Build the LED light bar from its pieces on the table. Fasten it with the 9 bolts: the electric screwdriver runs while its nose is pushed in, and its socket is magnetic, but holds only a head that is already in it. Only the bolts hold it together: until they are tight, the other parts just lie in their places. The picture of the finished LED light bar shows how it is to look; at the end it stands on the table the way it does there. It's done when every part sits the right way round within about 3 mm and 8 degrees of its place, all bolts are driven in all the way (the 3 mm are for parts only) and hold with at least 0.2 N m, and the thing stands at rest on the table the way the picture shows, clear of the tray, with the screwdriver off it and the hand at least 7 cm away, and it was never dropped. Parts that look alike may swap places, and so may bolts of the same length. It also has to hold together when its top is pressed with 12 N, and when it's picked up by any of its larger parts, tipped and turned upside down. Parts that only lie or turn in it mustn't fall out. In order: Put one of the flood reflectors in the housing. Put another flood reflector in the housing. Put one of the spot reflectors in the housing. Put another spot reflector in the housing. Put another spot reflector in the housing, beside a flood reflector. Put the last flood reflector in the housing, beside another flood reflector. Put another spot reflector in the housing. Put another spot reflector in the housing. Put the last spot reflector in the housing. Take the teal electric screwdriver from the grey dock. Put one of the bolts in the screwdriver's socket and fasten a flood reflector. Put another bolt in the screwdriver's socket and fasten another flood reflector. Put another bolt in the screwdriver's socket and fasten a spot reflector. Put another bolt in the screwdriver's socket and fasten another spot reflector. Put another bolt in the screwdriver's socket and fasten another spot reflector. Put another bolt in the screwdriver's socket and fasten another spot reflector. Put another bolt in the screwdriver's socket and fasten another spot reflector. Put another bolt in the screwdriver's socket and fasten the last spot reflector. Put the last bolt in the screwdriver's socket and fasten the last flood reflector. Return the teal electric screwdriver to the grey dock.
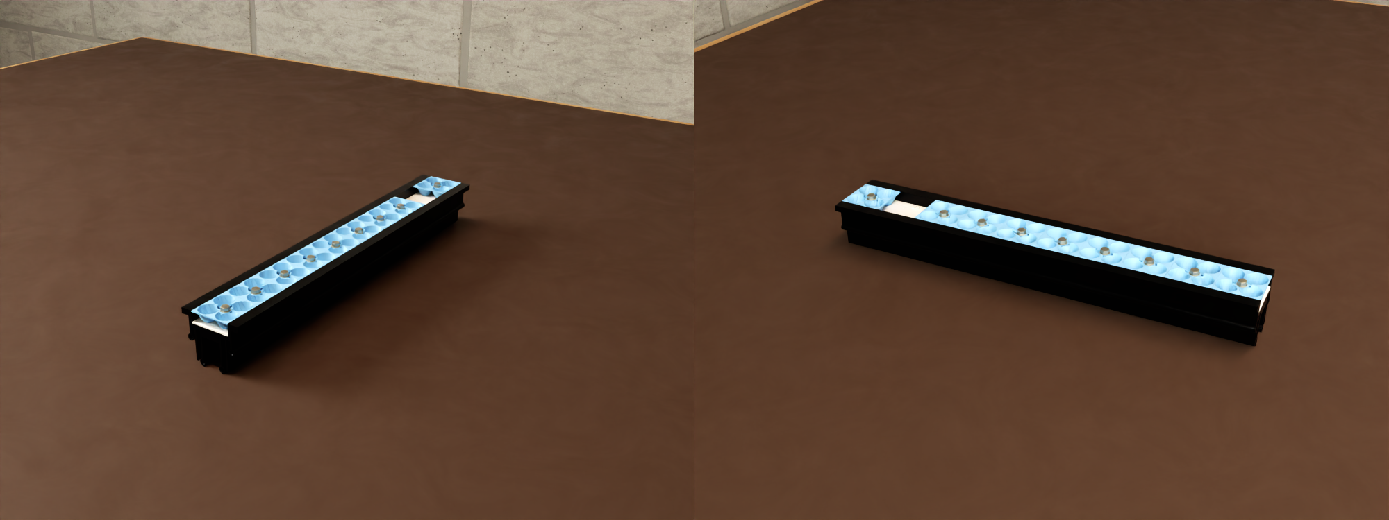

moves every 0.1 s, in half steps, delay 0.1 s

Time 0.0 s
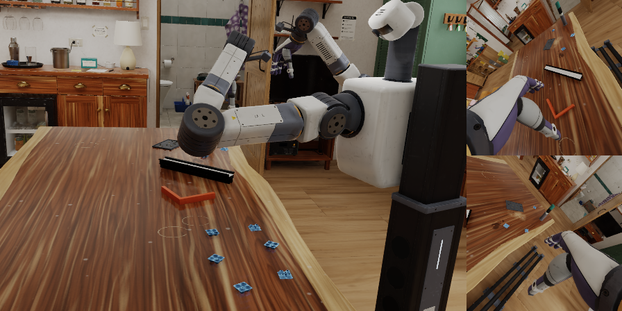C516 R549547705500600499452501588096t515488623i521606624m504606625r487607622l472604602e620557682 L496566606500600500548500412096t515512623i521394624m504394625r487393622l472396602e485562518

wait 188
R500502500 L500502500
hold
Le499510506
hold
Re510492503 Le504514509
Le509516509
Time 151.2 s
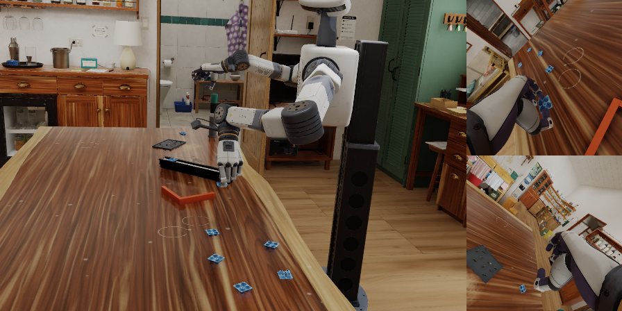C516 R467576798456588518411454505026t516519606i517576607m506544574r490540566l479539560e579564830 L496622596500600500494500600013t517473606i517434607m506455565r490457558l478459553e546563559

L427498549500516500500e425506536
L424500559500518500500e423508543
L430498567501518502500e424506549
L445496574501518502500e430502550
L461498579500518500500e433498550
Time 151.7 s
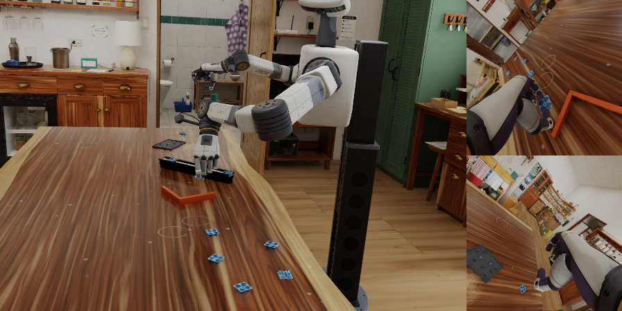C516 R467576798456588519411454505026t516519606i517576607m506544574r490540566l479539560e580564830 L479622612500600500509500600013t517473606i517434607m506455565r490457558l478459553e527564570

L474500587500518500500e433496555
L484504595501518502500e434496559
L492504602501518502500t499497499e436496565
L498502604500518500500e438492571
L503500604500518500500e441490576
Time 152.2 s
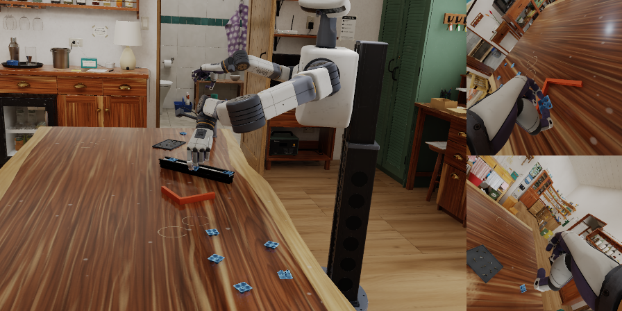C516 R467575798456588518411454505026t516519606i517576607m506544574r490540566l479539560e579564830 L475622637500600500525500597013t516472606i517434607m506455565r490457558l478459553e510563586

L505500604500518500500e446490580
L506500601502516499500e450486582
L503502604502516499500e449468590
L498510600500518500500e452458595
L489518591500516500500e462462591
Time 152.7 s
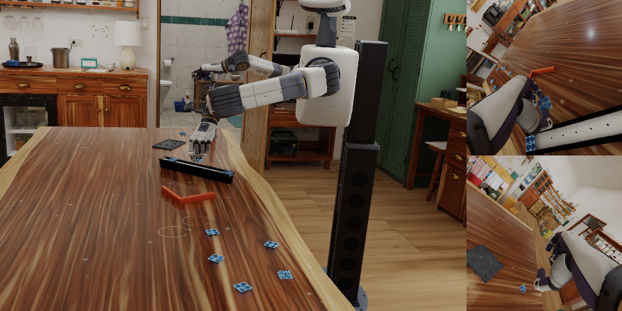C516 R467576798456588519411454505026t516519606i517576607m506544574r490540566l479539560e580564830 L475623661500600500538500593012t516472606i517434607m506455565r490457558l478459553e498559603

L483528576500514500500
L479534559502512499500m500500501
L478532545503510500500t501497499e494512546
L485526530501508502500
L492516520
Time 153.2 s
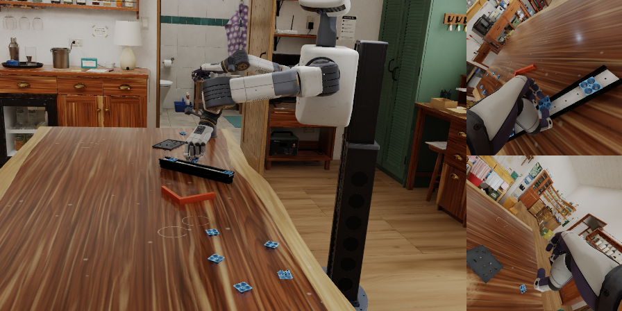C516 R467576798456588518411454505026t516519606i517576607m506544574r490540566l479539560e580564830 L471630677500600500548500588012t516472607i518434607m506455565r490457558l478459553e492556622

L497506510
hold
hold
hold
hold
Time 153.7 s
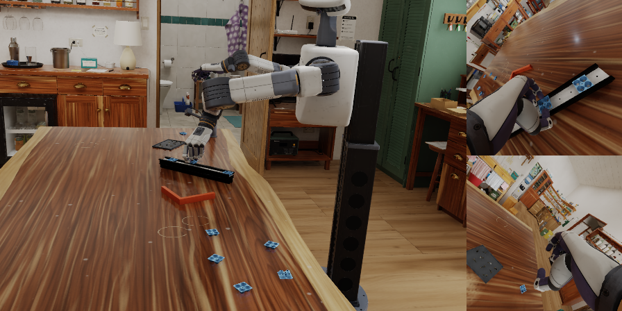C516 R467576798456588518411454505026t516519606i517576607m506544574r490540566l479539560e580563830 L470632679500600500549500587012t516472607i518434607m506455566r490457558l478459553e492557625

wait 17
L499502498
L497506500501500502500
L497508500502500503500
L497510500502500503500
L500508500
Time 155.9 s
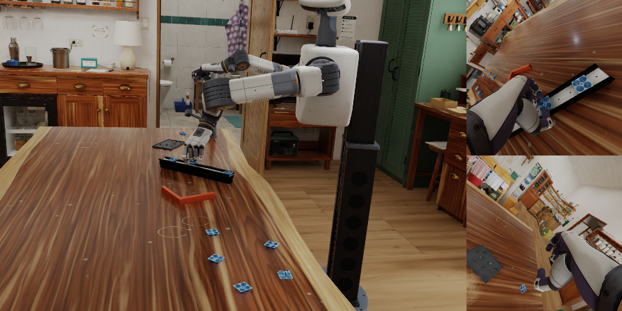C516 R467576798456588518411454505026t516519606i517576607m506544574r490540566l479539560e580563830 L469633679498600501549500587012t516472607i518434607m506455566r490457558l478459553e492558624

L500506500501500502500
L501506502
L500506500
L500506500
L500506500
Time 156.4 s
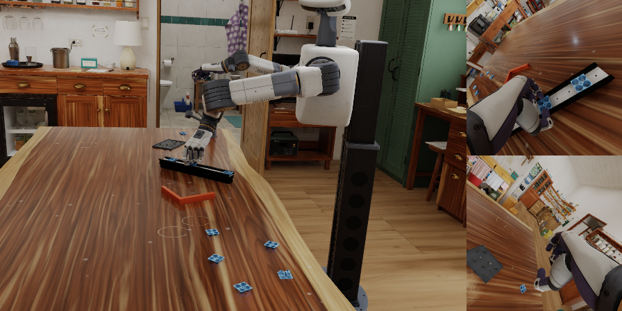C516 R467576798456588518411454505026t516519606i517576607m506544574r490540566l479539560e580563830 L469634679497600502549500587012t516472607i517434607m506455566r490457558l478459553e492559624

L500500500
hold
hold
hold
hold
hold
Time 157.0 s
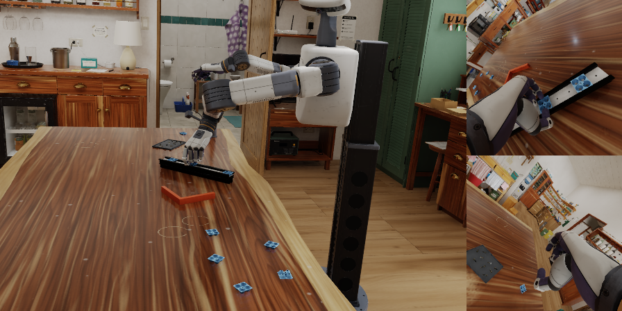C516 R467576798456588518411454505026t516519606i517576607m506544574r490540566l479539560e580563830 L469634679497600502549500587012t516472606i517434607m506455566r490457558l478459553e492559624

hold
hold
Lt501498499i501502499
Lt500499500i500501500
Lt500502500i500498500
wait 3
Lt499504501i499497500
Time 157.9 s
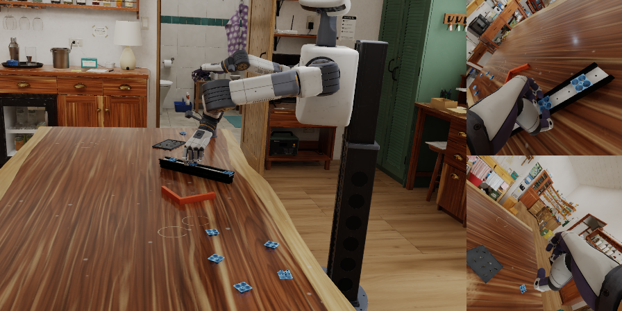C516 R467576798456588518411454505026t516519606i517576607m506544574r490540566l479539560e580563830 L469634679497600502549500587015t516474606i517432607m506455566r490457558l478459553e492559624

Lt499505501
Lt499505500
Li500499500
Lt500506500i500497500m500501503r500500502l500500502
Lt501503500i500496500m500501505r500502504l500500503
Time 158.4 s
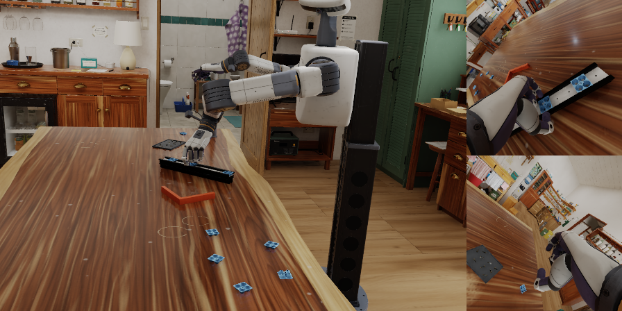C516 R467576798456588518411454505026t516519606i517576607m506544574r490540566l479539560e580563830 L469634679497600502549500587022t515480606i517429607m506456566r490457558l478459553e492559624

Lm500500506r500500504l500500503
Lm500500505r500499503l500500503
Lt501501500i499498500m500500504r500500502
Lr500500502
Ll500500501
Lr500500502
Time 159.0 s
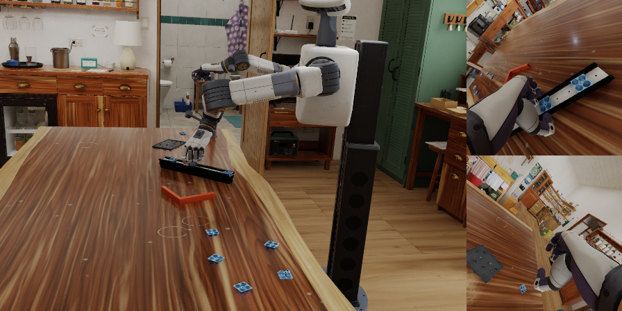C516 R467576798456588518411454505026t516519606i517576607m506544574r490540566l479539560e580563830 L469634679497600502549500587026t516482606i516424607m506456574r490458563l478459557e492559624

L500500500t501500500
L500496500t500499500r500502502l501502502
L500490500
L499482498
L499478498
L499474498
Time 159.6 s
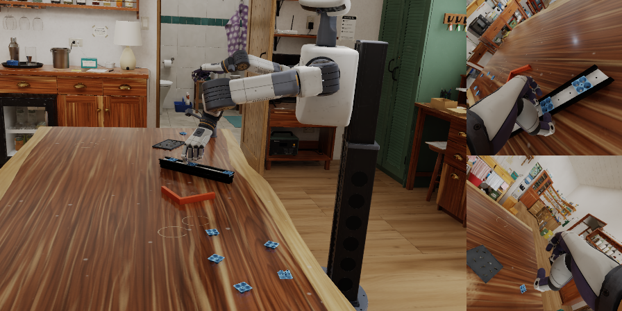C516 R467576798456588518411454505026t516519606i517576607m506544574r490540566l479539560e580563830 L469632679497600502549500587026t517481606i516424607m506456574r490460566l479461560e492558624

L499474498
L499482498
L500494500
hold
hold
hold
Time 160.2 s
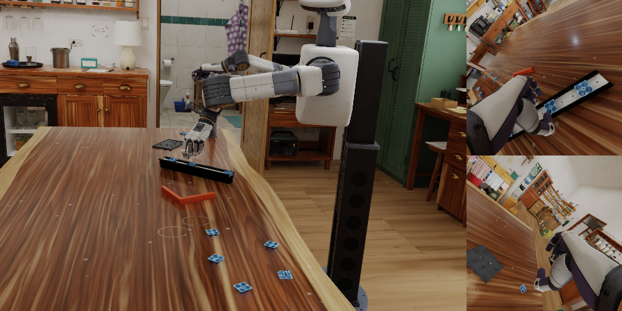C516 R467576798456588518411454505026t516519606i517576607m506544574r490540566l479539560e580563830 L469628679497600502549500587026t517481606i516424607m506456574r490460566l479461560e492556623

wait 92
L501496492
L505492477
L510486451
L513480425500502500500e515476428
L514482406
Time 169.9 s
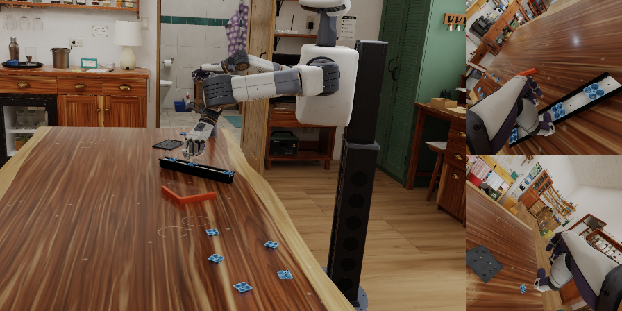C516 R467576798456588518411454505026t516519606i517576607m506544574r490540566l479539560e580563830 L471625670497600502550500587026t517481606i516424607m506456574r490460566l479461560e494553613

L516488398499502498500
L522496396e539480403
L523496398499502498500
L521498399
L518502398500502500500
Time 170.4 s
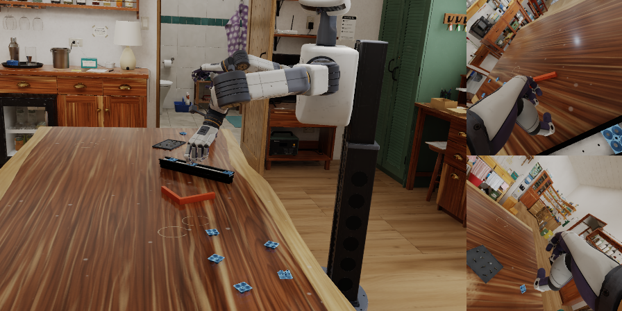C516 R467576798456588518411454505026t516519606i517576607m506544574r490540566l479539560e580563830 L476623646498600501551500586026t517481606i516424607m506456574r490460566l479461560e502549593

L518504398e567484415
Re498504501 L521504399499502498500
L521502399e580486423
L520500397499502498500
L517496397
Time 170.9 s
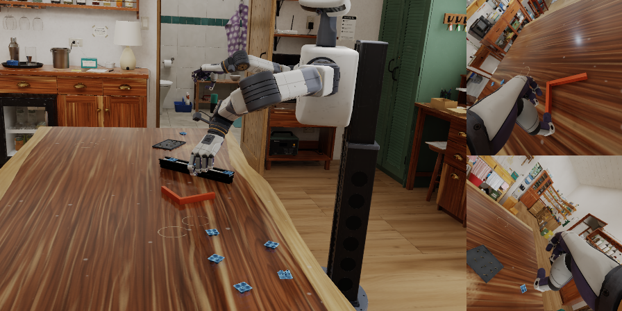C516 R467575798456588518411454505026t516519606i517576607m506544574r490540566l479539560e580563831 L481623617499600501553500585026t517481606i516424607m506456574r490460566l479461560e526545567

L524502392500502500500
L525500391498502501500
L524498389
L522498396499502498500
L518498398
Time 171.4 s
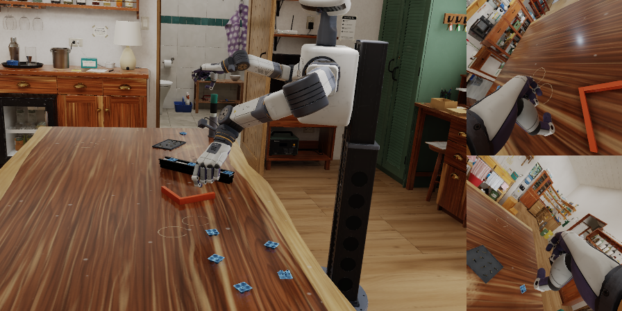C516 R467576798456588518411454505026t516519606i517576607m506544574r490540566l479539560e580563830 L487623591499600500554500584026t517481606i516424607m506456574r490460566l479461560e549544555

L518498398500502500500
L522498396e600506488
L523500395498502501500
L523500398e582508501
L523500398500502500500
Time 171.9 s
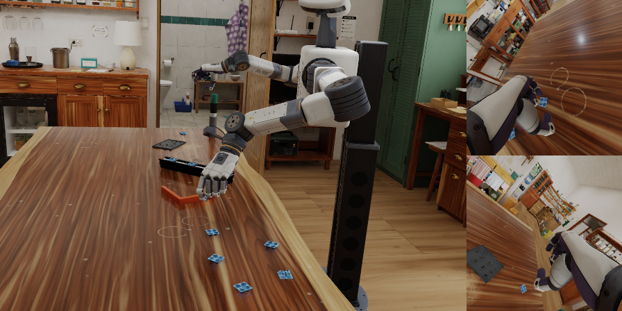C516 R467575798456588518411454505026t516519606i517576607m506544574r490540566l479539560e580564831 L493623562500600500556500583026t517481606i516424607m506456574r490460566l479461560e579545551

L520500397500502500500
L521508402e545502505
Re502496499 L519520413
L516530422497502500500e514502502
Re502492499 L511536433
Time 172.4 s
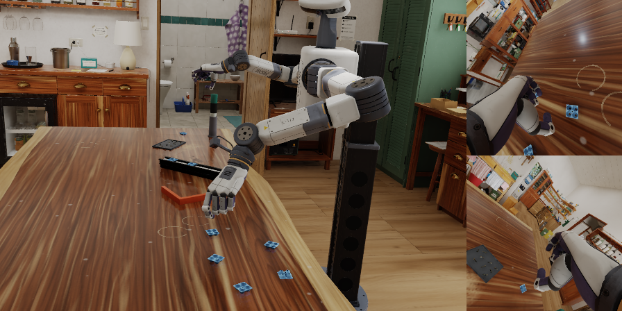C516 R467575798456588518411454505026t516519606i517576607m506544574r490540566l479539560e580564830 L498627538500600500557500582026t517481606i516424607m506456574r490460566l479461560e588544552

L508536450e498510501
L504522468
L503512483
L501502494500500500500
L500500500
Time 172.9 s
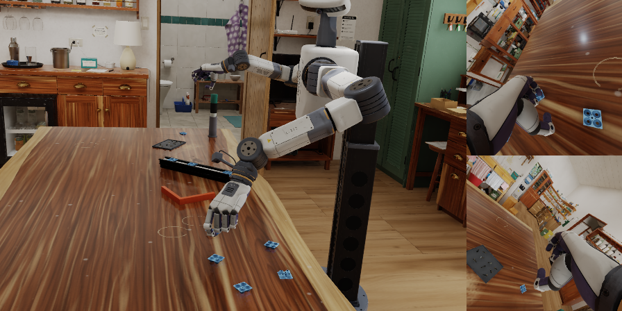C516 R467576798456588518411454505026t516519606i517576607m506544574r490540566l479539560e580564830 L500632530500600500557500582026t517481606i516424607m506456574r490460566l479461560e588545552

hold
hold
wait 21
L500502503500496500500
L497502510500490500500
L494504519500478500500
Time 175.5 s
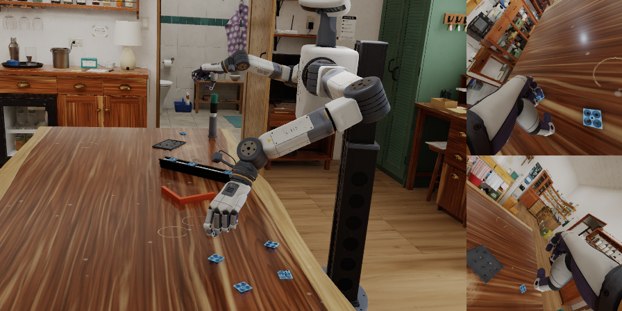C516 R467576798456588518411454505026t516519606i517576607m506544574r490540566l479539560e580564830 L500632530500600500556500583026t517481606i516424607m506456574r490460566l479461560e587545552

L490506531500460500500
L487510541500446500500
L486510546500440500500
L488510548500436500500
L490512551500436500500
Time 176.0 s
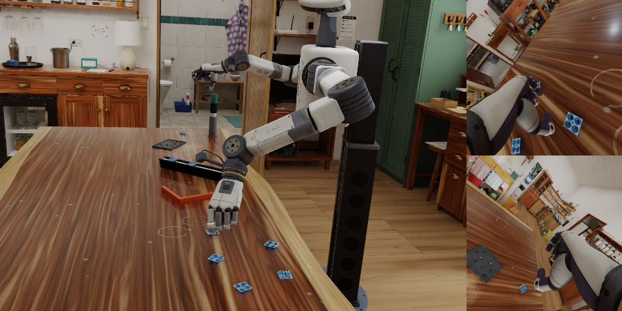C516 R467576798456588518411454505026t516519606i517576607m506544574r490540566l479539560e580564830 L497634538500600500523500597026t517481606i516424607m506456574r490460566l479461560e575545551

L490516549500436497500
L488516545500438497500
L488516535500450497500
L493520522502470499500
L500520510500486500500
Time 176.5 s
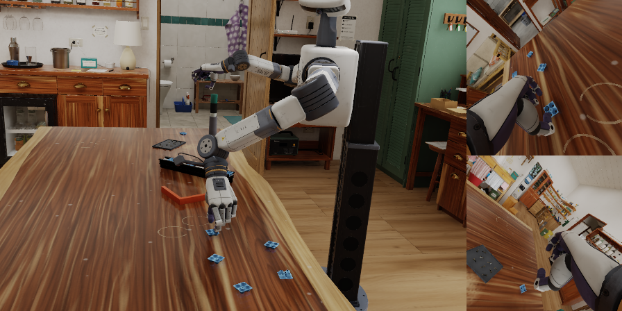C516 R467576798456588518411454505026t516519606i517576607m506544574r490540566l479539560e580564830 L494638550500600499470500595026t517481606i516424607m506456574r490460566l479461560e554545554

L501514504500494500500
L500508503
L498504501
hold
hold
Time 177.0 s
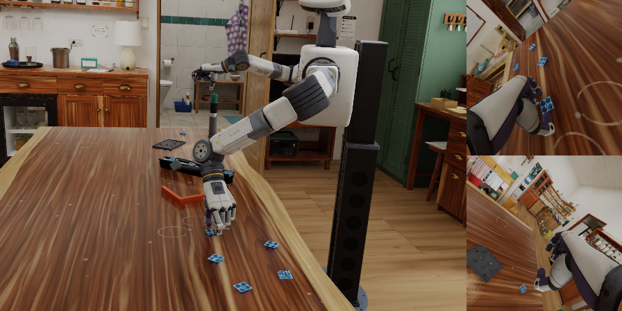C516 R467576798456588518411454505026t516519606i517576607m506544574r490540566l479539560e580564830 L494641552500600500463500593026t517481606i516424607m506456574r490460566l479461560e550546555

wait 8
L500502500
L501504502
L501508502
L501508502
L501510502
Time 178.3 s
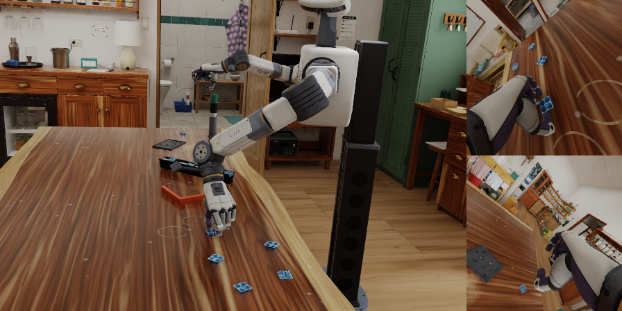C516 R467576798456588518411454505026t516519606i517576607m506544574r490540566l479539560e580564830 L494642552500600500464500593026t517481606i516424607m506456574r490460566l479461560e549546555

L501510502
L500510500
L500508500
L500508500
L500508500
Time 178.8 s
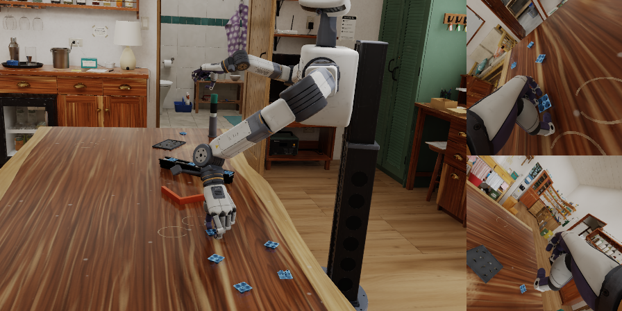C516 R467576798456588518411454505026t516519606i517576607m506544574r490540566l479539560e580564830 L494644552500600500464500593026t516481606i516424607m506456574r490460566l479461560e548547556

L500500500
Li500501501
hold
hold
hold
hold
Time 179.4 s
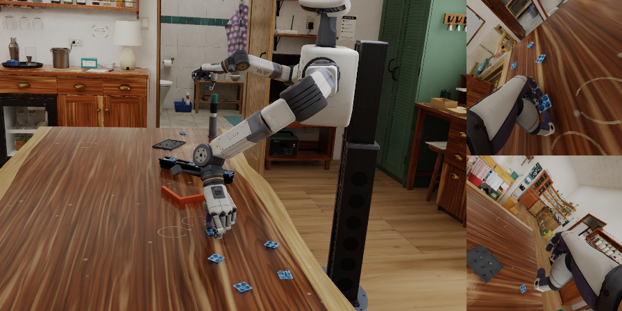C516 R467576798456588518411454505026t516519606i517576607m506544574r490540566l479539560e580564830 L494644552500600500464500593026t517481606i516425607m506456574r490460566l479461560e548547555

hold
Lt500498500i500501500
L500498500i500503500m500500499r500500499l500500499
Lt500496499i501505499m500500497r500500497l501500498
Lt500495499i501506499l501500497
L500498500t500494499i501505499m500500497r500500497l501499497
Lt500495499i500504499m500500497r500500497
